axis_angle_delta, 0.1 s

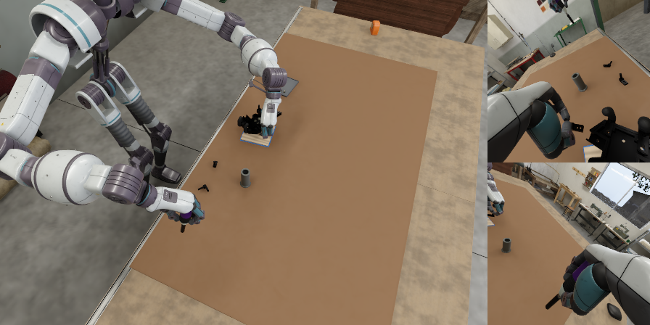R 719 -559 1093, 1 0 -100, 91 42 1, 25, tips 22 37 152, 33 82 154, 9 83 153. L 755 40 876, -1 -1 -100, -37 93 -1, 0, tips 25 -48 132, 27 -71 135, 9 -56 79. Base. Camera 1092 -922 2033, -25 54 -80, 91 42 0

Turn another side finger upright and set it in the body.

right position: 0.0 0.0 0.1; rotation: -0.04 -1.00 0.05 0.1; gripper: 1.0; thumb: 0.1 2.2 -0.7; index: -0.2 -1.0 -0.3; middle: -0.1 -1.3 -0.5
left position: 0.0 0.0 0.0; thumb: 0.1 -0.3 -0.1; index: 0.1 0.3 -0.1; middle: 0.0 -0.1 0.0
base: 0.0 0.0 0.0
